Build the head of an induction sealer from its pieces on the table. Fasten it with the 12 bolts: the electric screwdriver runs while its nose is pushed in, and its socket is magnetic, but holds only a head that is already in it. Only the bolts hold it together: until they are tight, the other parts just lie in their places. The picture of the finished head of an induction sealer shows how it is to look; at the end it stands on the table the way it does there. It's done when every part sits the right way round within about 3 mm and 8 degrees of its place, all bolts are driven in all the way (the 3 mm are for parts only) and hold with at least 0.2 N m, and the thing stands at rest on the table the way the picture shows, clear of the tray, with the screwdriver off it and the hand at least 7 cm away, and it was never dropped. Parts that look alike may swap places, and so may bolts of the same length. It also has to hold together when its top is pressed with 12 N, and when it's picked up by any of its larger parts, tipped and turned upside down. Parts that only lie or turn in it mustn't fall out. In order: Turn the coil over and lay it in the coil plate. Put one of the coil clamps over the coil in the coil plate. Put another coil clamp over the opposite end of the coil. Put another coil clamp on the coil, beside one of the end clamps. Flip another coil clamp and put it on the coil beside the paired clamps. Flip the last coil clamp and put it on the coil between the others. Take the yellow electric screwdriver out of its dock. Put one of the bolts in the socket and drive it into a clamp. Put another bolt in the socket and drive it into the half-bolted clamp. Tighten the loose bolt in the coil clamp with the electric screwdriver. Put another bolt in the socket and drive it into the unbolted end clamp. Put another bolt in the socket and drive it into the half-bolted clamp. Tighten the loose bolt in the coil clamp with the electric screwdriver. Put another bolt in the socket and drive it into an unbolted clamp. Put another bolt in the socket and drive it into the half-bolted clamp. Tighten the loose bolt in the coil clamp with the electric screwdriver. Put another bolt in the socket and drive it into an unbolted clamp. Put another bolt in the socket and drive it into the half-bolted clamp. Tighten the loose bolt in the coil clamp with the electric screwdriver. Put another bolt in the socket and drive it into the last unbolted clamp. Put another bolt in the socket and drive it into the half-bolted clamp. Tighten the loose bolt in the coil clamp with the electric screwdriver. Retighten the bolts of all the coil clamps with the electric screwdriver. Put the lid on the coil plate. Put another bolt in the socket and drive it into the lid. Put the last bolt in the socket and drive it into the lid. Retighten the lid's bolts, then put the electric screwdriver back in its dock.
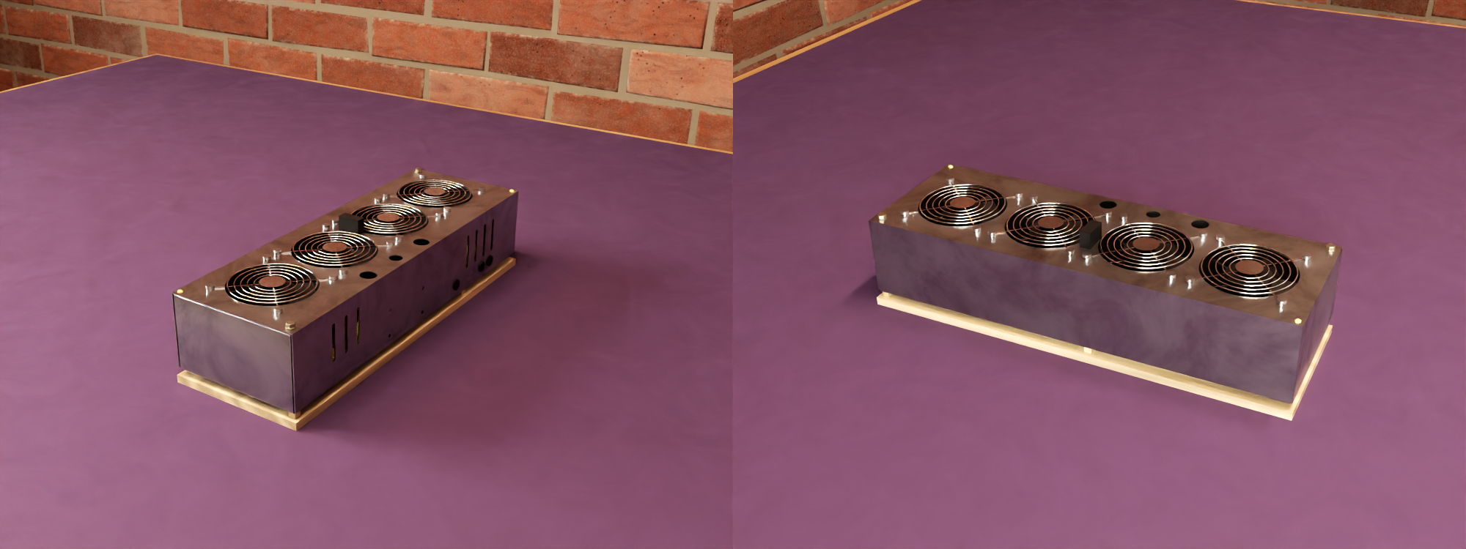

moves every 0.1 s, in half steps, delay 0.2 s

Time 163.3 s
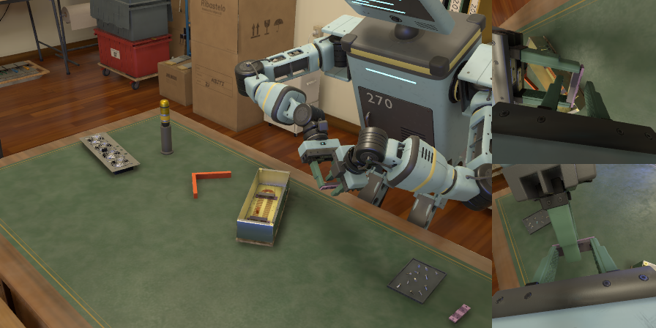C529 R560688561525558423408491463052e505651668 L560689562471582550525556421036e648671534

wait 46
L502496498
L504488494
R500496502 L509474485
R497492508 L514458475
R491490517502500500500e491484513 L517450467
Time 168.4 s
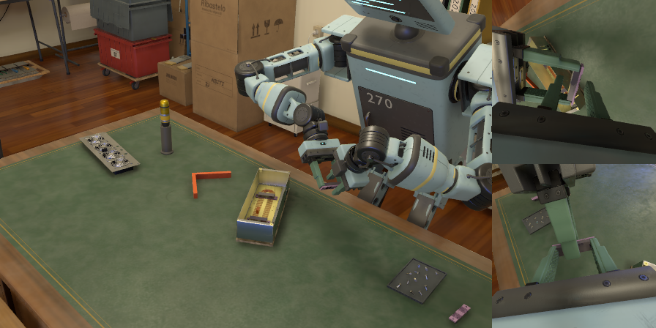C529 R560687562525558423408491463052e505651668 L561686561471582550525556421036e649669533

R484490527506502500500 L519452465498500498500
R473498536514506497500 L521470462496496494500
R461512543526510496500e488464525 L524492454493494489500
R444530550541516495500 L530518444487490485500
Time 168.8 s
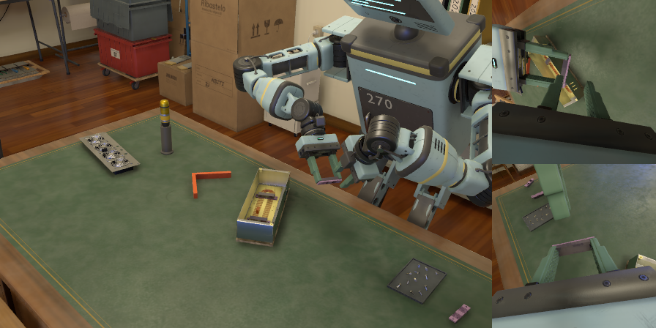C529 R557686567524562425407494465052e502647673 L565677553472583548527555421036e650664530

R431540557550524496500 L537534435479486480500
R425546562556528496500e493466511 L542546427476484476500
R421546566558530499500 L544546419474482476500
R418544568558532503500 L544544423476482478500
